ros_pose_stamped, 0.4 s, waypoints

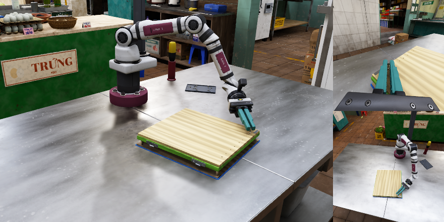R 594 51 67, 77 -59 -25, -62 -78 -5, 6. Camera 1113 -875 559, -65 65 -40, 70 71 2
pose: {position: {x: 0.5936, y: 0.0508, z: 0.0669}, orientation: {x: 0.742, y: -0.275, z: 0.584, w: 0.180}}
gripper: {position: 0.0061}

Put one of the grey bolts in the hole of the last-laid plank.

pose: {position: {x: 0.5936, y: 0.0508, z: 0.0635}, orientation: {x: 0.742, y: -0.275, z: 0.584, w: 0.180}}
gripper: {position: 0.0000}
